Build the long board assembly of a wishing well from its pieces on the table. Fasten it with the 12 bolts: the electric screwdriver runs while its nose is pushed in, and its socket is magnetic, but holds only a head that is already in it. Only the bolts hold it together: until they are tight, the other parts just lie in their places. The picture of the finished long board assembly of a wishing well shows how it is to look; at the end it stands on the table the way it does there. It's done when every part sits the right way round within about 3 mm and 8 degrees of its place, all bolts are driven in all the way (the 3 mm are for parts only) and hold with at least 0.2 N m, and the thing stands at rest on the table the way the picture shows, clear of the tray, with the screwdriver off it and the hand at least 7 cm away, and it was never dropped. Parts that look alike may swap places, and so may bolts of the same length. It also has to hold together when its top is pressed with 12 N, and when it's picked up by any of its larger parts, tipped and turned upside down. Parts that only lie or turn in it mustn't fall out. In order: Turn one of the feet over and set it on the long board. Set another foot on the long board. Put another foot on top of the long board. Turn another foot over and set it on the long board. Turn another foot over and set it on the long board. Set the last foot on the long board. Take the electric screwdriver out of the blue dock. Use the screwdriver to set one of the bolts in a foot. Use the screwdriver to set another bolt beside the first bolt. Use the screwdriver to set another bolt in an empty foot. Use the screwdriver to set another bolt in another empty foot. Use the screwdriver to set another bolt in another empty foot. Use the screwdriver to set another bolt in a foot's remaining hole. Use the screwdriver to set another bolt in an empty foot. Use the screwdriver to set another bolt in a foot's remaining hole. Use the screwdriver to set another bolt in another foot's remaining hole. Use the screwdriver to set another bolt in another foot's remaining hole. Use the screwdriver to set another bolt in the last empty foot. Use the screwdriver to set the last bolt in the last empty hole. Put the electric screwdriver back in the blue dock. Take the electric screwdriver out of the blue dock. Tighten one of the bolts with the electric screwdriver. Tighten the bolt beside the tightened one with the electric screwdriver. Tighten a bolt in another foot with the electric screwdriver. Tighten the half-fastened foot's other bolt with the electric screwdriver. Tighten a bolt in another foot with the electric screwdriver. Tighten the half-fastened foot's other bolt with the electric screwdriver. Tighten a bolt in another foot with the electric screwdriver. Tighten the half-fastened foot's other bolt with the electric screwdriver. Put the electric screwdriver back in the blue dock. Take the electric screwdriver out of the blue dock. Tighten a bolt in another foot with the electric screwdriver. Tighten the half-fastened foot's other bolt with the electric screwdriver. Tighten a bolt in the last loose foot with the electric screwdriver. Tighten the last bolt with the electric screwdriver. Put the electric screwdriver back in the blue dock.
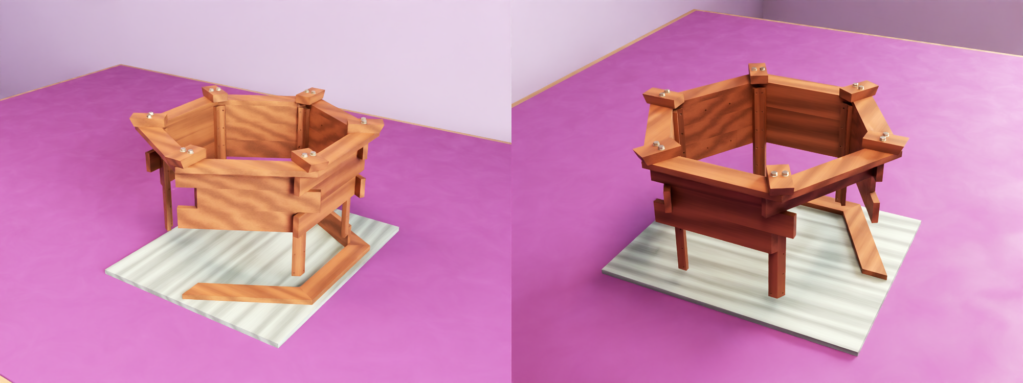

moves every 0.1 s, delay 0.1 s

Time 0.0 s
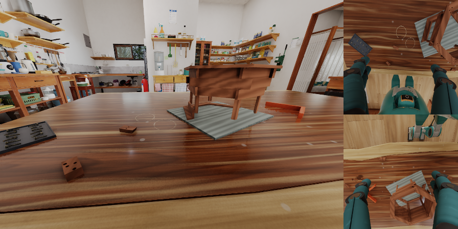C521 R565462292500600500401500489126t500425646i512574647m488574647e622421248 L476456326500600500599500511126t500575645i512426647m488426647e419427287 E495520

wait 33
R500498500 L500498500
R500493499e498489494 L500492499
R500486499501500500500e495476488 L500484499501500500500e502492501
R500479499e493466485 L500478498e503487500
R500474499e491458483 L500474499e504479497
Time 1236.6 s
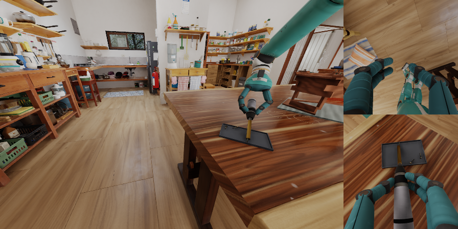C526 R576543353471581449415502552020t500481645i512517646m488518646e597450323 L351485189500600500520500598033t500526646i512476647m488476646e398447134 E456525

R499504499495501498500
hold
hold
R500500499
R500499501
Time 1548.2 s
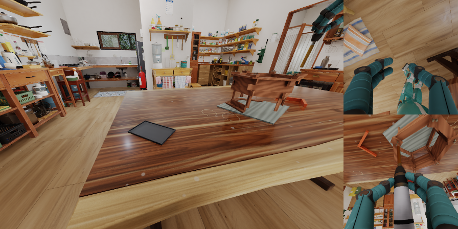C526 R644470386485581557402496480020t500480645i512517647m488518646e626460293 L351486189500600500520500598033t500526646i512476647m488476646e398447134 E456525

R501500500 B501491495
B501489493
B501486491
B500483489
B500480488
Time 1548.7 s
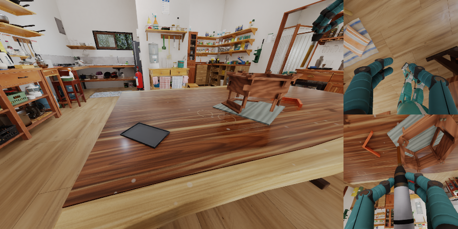C526 R644470386485581557402496480020t500480645i512517647m488518646e626460293 L351486189500600500520500598033t500526646i512476647m488476646e398447134 E456525

B501478487
B501476485
B501474484
R500499500 B501472483
B501470481
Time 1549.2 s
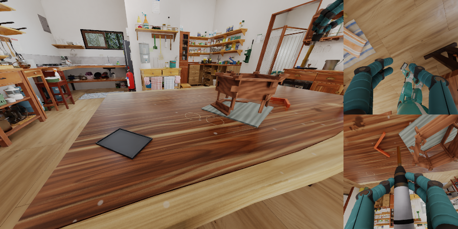C526 R644470386485581557402496480020t500480645i512517647m488518646e626460293 L351486189500600500520500598033t500526646i512476647m488476646e398447134 E456525

B501469480
B501467479
B501465478
B501464478
B501463477
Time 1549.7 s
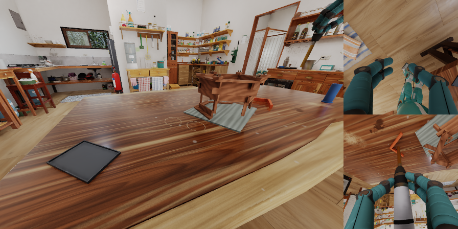C526 R644470386485581557402496480020t500480645i512517647m488518646e626460293 L351486189500600500520500598033t500526646i512476647m488476646e398447134 E456525

B501462476
B501461476
B501461476
B501461475
B501460475
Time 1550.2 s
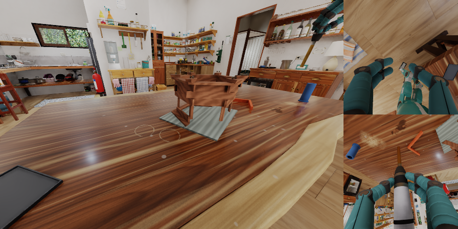C526 R644470386485581557402496480020t500480645i512517647m488518646e626460293 L351486189500600500520500598033t500526646i512476647m488476646e398447134 E456525

B501460475
B501461475
B502462476
B502462477
B501462477
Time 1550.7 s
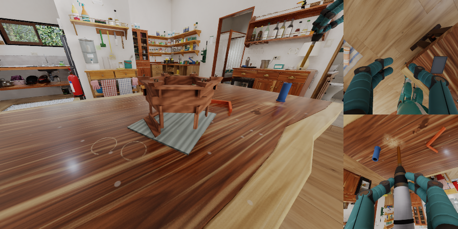C526 R644470386485581557402496480020t500480645i512517647m488518646e626460293 L351486189500600500520500598033t500526646i512476647m488476646e398447134 E456525

B501464477
B501466478
B501467479
B501469481
B501470482
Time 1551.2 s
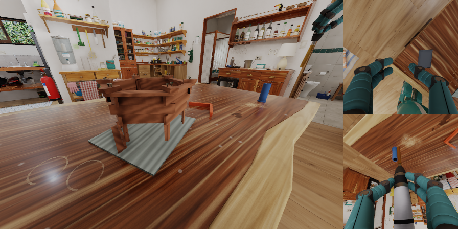C526 R644470386485581557402496480020t500480645i512517647m488518646e626460293 L351486189500600500520500598033t500526646i512476647m488476646e398447134 E456525

B501472483
B501474484
B501477485
B501479486
B501481488
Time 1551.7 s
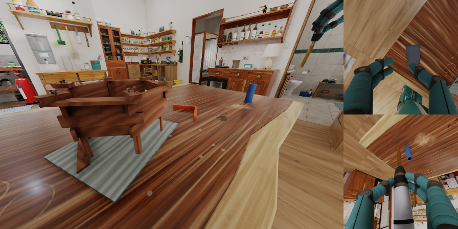C526 R644470386485581557402496480020t500480645i512517647m488518646e626460293 L351486189500600500520500598033t500526646i512476647m488476646e398447134 E456525

B500484490
B500487492
B500489494
B501492495
B501495497
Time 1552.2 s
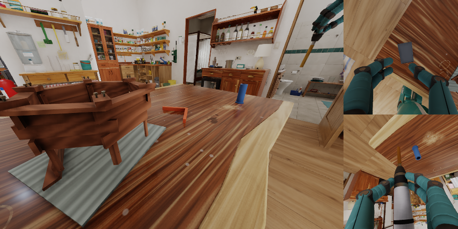C526 R644470386485581557402496480020t500480645i512517647m488518646e626460293 L351486189500600500520500598033t500526646i512476647m488476646e398447134 E456525

hold
hold
hold
hold
hold
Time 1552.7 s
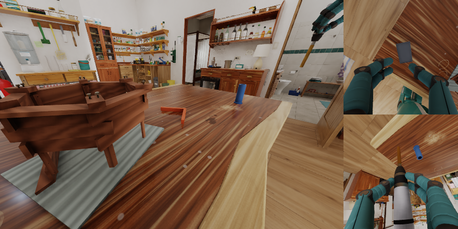C526 R644470386485581557402496480020t500480645i512517647m488518646e626460293 L351486189500600500520500598033t500526646i512476647m488476646e398447134 E456525

hold
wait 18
Rt500526487
hold
hold
Ri500481492
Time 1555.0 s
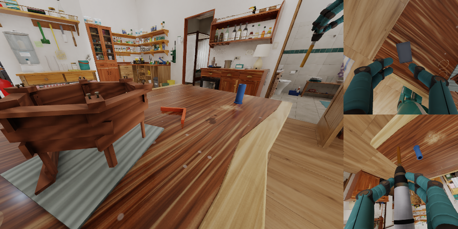C526 R644470386485581557402496480020t500481645i512517647m488518646e626460293 L351486189500600500520500598033t500526646i512476647m488476646e398447134 E456525

Rt500526488
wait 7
R499496501
R496488503500501500500
R488485507499503500500
R477495516499506500500
R467507524498509499500
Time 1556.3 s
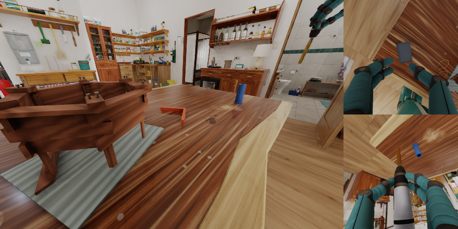C526 R640466389487581557401496483020t500481645i512517647m488518646e625457295 L351486189500600500520500598033t500526646i512476647m488476646e398447134 E456525

R463513528498510499500
R461515529498510500500
R462516529498510500500
R462516528498510500500
R463516528498510500500
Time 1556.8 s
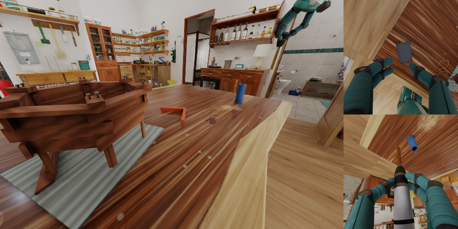C526 R620475404499584555400497502020t500481645i512517647m488518646e620456302 L351486189500600500520500598033t500526646i512476647m488476646e398447134 E456525

R465515527498510501500
R468513524499509501500
R473513520499508500500
R480514516499506500500
R487514511499504500500
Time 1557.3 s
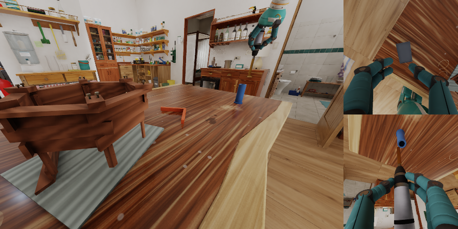C526 R603483417507585552402497519020t500481645i512517647m488518646e609450313 L351486189500600500520500598033t500526646i512476647m488476646e398447134 E456525

R494514505
R498511501
R500506499
hold
hold
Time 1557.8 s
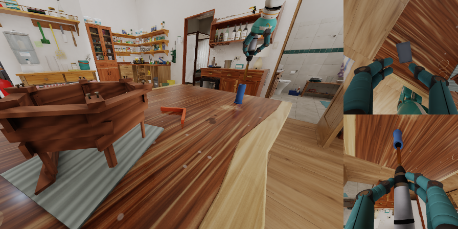C526 R601489419508586551402497522020t500481645i512517647m488518646e606449316 L351486189500600500520500598033t500526646i512476647m488476646e398447134 E456525

R500499500
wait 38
Rt500525488
hold
hold
hold
hold
hold
hold
hold
hold
hold
hold
hold
hold
R500502500
R500506500501500500500
R500509500
R501510499501500501500
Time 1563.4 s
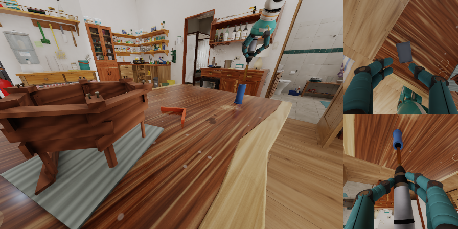C526 R601491419508585552402496522020t500481645i512517647m488518646e606449316 L351486189500600500520500598033t500526646i512476647m488476646e398447134 E456525

R500513499501500501500
R500517500501500500500
R500524501
R500530501
R500532500
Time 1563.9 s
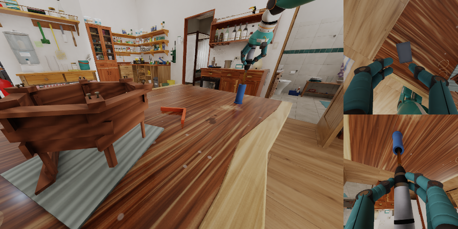C526 R601501419508585552403496522020t500481645i512517647m488518646e607451315 L351486189500600500520500598033t500526646i512476647m488476646e398447134 E456525

R501531499
R501525499
R500520500
R499513500e495496503
R500507499
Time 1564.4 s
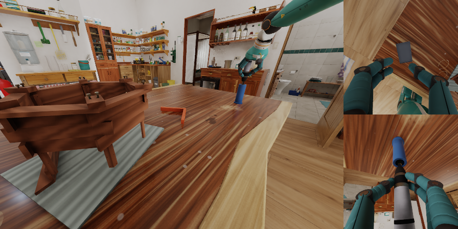C526 R601516419508585553403496522020t500481645i512517647m488518646e606452316 L351486189500600500520500598033t500526646i512476647m488476646e398447134 E456525

R501503499
hold
hold
R499499500
hold
hold
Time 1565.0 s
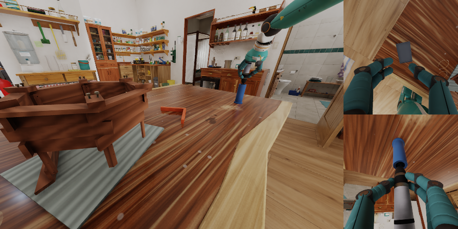C526 R601517419508585553403496522020t500481645i512517647m488518646e605450316 L351486189500600500520500598033t500526646i512476647m488476646e398447134 E456525

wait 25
R499501500
R499503499i500480492
R499504499
R500504499
R500504500
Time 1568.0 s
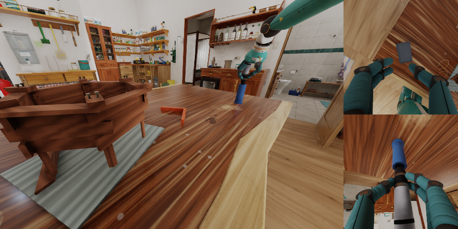C526 R601519419508585553403496522020t500481645i512517647m488518646e605450316 L351486189500600500520500598033t500526646i512476647m488476646e398447134 E456525

R500505500
R500504500
R500503500
R500501500
hold
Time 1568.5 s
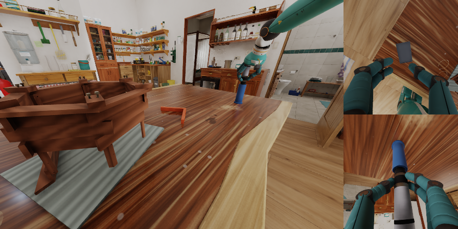C526 R601521419508585552403496522020t500481645i512517647m488518646e604450317 L351486189500600500520500598033t500526646i512476647m488476646e398447134 E456525

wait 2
Rt500524489i500481492
R500501500t500512496i500491497m500489496
Rt500499500i500500501m500500501
Rt500498500i500502500m500502500
Rt500498500i500503500m500503500
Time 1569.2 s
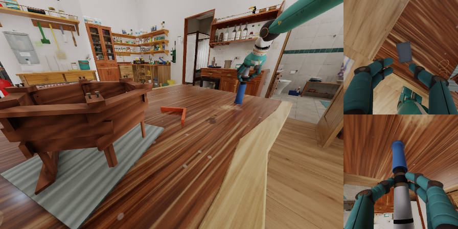C526 R601521419508585553403496522023t500479645i512518647m488519647e604450317 L351486189500600500520500598033t500526646i512476647m488476646e398447134 E456525

Rt500497499i500504499m500503499
Rt500492500i500511500m500509500
Rt500483500i500518500m500516500
Rt500477500i500523500m500523500
Rt500481500i500520500m500520500
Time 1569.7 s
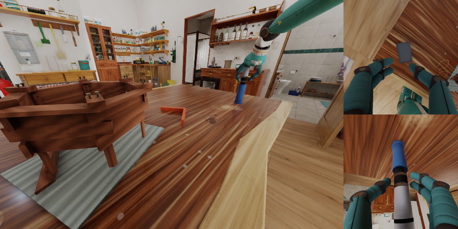C526 R601521419508585553402496522048t500467645i512531647m488531647e604450317 L351486189500600500520500598033t500526646i512476647m488476646e398447134 E456525

Rt500488500
hold
hold
hold
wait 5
R502499500498500500500
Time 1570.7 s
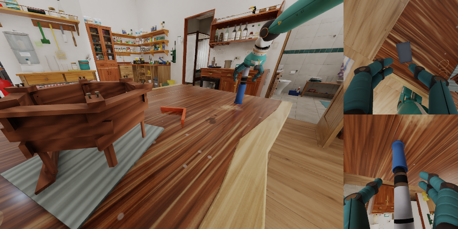C526 R601521419508585553402496522079t500451646i512548647m488547647e604450317 L351486189500600500520500598033t500526646i512476647m488476646e398447134 E456525

R505496499494500500500
R505493499491500500500
R506492499490500500500
R505492500491500500500
R504494500494500500500
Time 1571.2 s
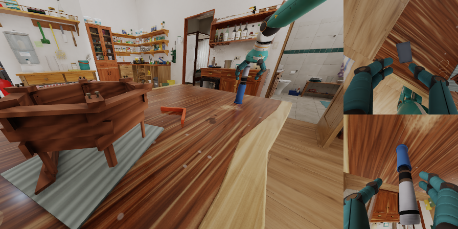C526 R604519418508591541402499522079t500451646i512548647m488547647e597447321 L351486189500600500520500598033t500526646i512476647m488476646e398447134 E456525

R501496500496500500500
hold
hold
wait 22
R501500500
R501499501498500501500
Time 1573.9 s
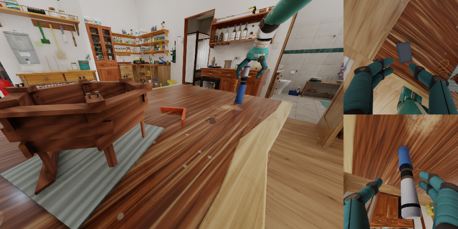C526 R604517418508593536402500522080t500451646i512548647m488547647e589445325 L351486189500600500520500598033t500526646i512476647m488476646e398447134 E456525

R500499502497500501500
R499500502497500501500
R499501501498500501500
hold
hold
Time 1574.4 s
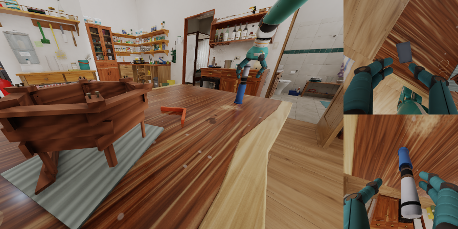C526 R604517419507594532403499522080t500451646i512548647m488547647e584448328 L351486189500600500520500598033t500526646i512476647m488476646e398447134 E456525

hold
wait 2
Rt500509503i500497502m500497502
Rt500532506i500488505m500489506
Rt500555502i500475508m500473508
Rt500570488i500466507m500466507
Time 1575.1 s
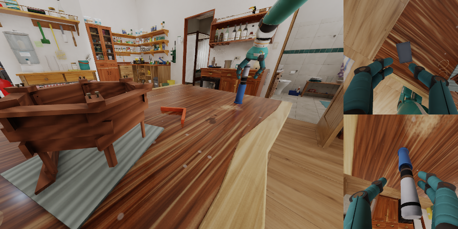C526 R604518419507594532403499522058t500468651i512543650m488543651e584448328 L351486189500600500520500598033t500526646i512476647m488476646e398447134 E456525

Rt500563478m500473503
R500500500m500481500
Ri500475498m500478499
Rt500546474i500473498m500475498
Rt500549470i500468497m500470498
